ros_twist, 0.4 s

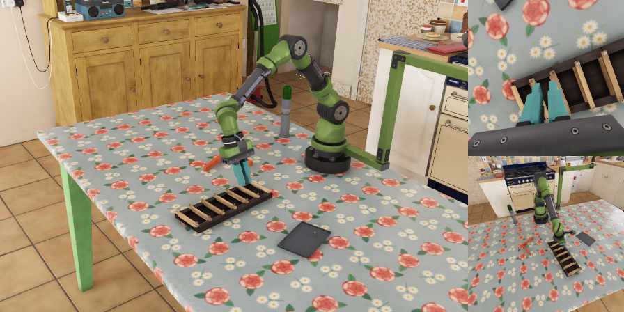R 428 56 83, -14 29 -95, 98 -7 -16, 13. Camera 1245 1129 814, -53 -73 -43, -82 58 2

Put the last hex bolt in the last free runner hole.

twist: {linear: {x: -0.055, y: 0.198, z: 0.016}, angular: {x: -0.59, y: 0.25, z: -0.42}}
gripper: {position: 0.013}
